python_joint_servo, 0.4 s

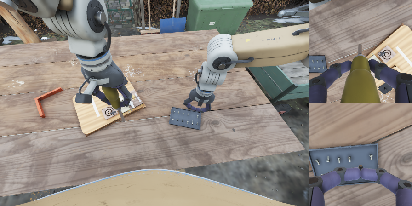R joints 95 18 -115 96 -68 0 -83, 389 -188 58, 2 -4 -100, -33 -94 4, 0, tips 0 -7 129, 0 7 130. L joints 129 12 -105 118 -67 30 96, 304 116 256, 0 1 -100, 19 98 1, 22, tips 0 19 146, 0 -19 146. Torso joints 484. Base. Head 0 57. Camera 93 0 580, 54 0 -84, 0 -100 0
right.servo_j([1.663, 0.311, -2.001, 1.670, -1.193, -0.006, -1.453])
right.gripper.move(0.000)
right.move_thumb(0.000, -0.007, 0.129)
right.move_index(0.000, 0.007, 0.130)
left.servo_j([2.259, 0.210, -1.833, 2.062, -1.163, 0.516, 1.677])
left.gripper.move(0.022)
left.move_thumb(0.000, 0.019, 0.146)
left.move_index(0.000, -0.019, 0.146)
torso.move(0.484)
base.move(0.000, 0.000, 0.000)
head.move(-0.001, 0.994)

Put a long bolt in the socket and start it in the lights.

right.servo_j([1.611, 0.339, -1.910, 1.662, -1.249, -0.034, -0.778])
right.move_thumb(0.000, -0.003, 0.127)
right.move_index(0.000, 0.000, 0.126)
left.servo_j([2.259, 0.211, -1.833, 2.060, -1.163, 0.516, 1.675])
left.gripper.move(0.007)
left.move_thumb(0.000, -0.011, 0.131)
left.move_index(0.000, 0.024, 0.117)
torso.move(0.485)
